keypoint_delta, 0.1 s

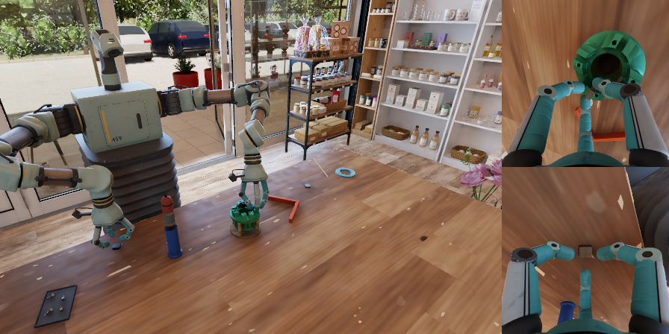R -462 672 773, 0 100 -1, 40 1 92, 37, tips 0 -26 132, 23 14 132, -23 14 132. L 14 599 867, 7 94 -35, -93 19 33, 18, tips 0 21 147, 9 -5 143, -17 -10 147. Base. Camera 1460, 0 46 89, 100 1 0

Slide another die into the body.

R500500500502500504498500496t500500500i501499500m500500500 L500503501512497495487502504t500495498i503498502m503505498
